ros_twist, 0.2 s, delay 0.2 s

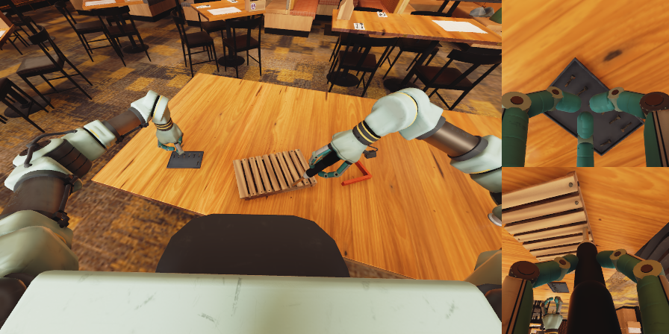R 420 -208 165, 2 44 -90, -87 45 20, 22, tips 0 -17 146, 20 11 147, -16 8 147. L 589 340 46, 10 10 -99, 96 -27 7, 12, tips 0 14 132, 12 -7 133, -12 -7 133. Base. Camera 99 1 601, 58 1 -81, 2 -100 0

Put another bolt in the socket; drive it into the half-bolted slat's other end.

right_twist: {linear: {x: 0.008, y: 0.069, z: 0.089}, angular: {x: -0.61, y: 0.07, z: -0.01}}
right_gripper: {position: 0.008}
right_thumb: {thumb_x: 0.000, thumb_y: 0.000, thumb_z: 0.000}
right_index: {index_x: 0.000, index_y: 0.000, index_z: 0.000}
right_middle: {middle_x: 0.000, middle_y: 0.000, middle_z: 0.000}
left_twist: {linear: {x: 0.000, y: 0.000, z: 0.000}, angular: {x: 0.00, y: 0.00, z: 0.00}}
left_gripper: {position: 0.012}
left_thumb: {thumb_x: 0.000, thumb_y: 0.000, thumb_z: 0.000}
left_index: {index_x: 0.000, index_y: 0.000, index_z: 0.000}
left_middle: {middle_x: 0.000, middle_y: 0.000, middle_z: 0.000}
cmd_vel: {linear: {x: 0.000, y: 0.000}, angular: {z: 0.00}}
